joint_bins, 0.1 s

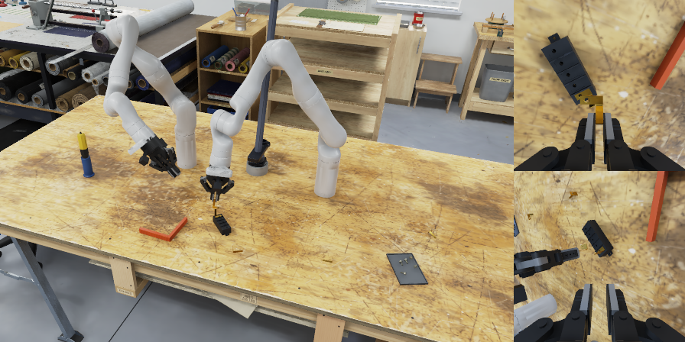R joints -42 32 -46 111 -27 49 19, 442 -190 215, 0 67 -74, 0 -74 -67, 13. L joints 58 36 28 95 -30 51 -36, 430 -28 135, 0 -15 -99, 34 -93 14, 7. Camera 1671 512 1078, -81 -25 -53, -31 95 3

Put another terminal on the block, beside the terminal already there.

128 128 128 128 128 128 128 39 142 137 149 124 120 138 109 0
